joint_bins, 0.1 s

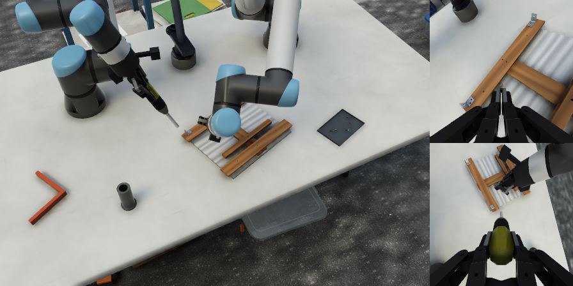R joints -10 -32 128 101 67 -89, 379 -247 271, 15 37 -92, 98 -20 8, 32. L joints 35 42 73 76 77 -8, 423 -60 74, -62 17 -76, 53 81 -26, 2. Camera 1210 -422 1073, -56 26 -78, 43 90 -1

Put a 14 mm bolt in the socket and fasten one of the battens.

128 128 128 127 128 128 66 125 131 124 120 120 143 0
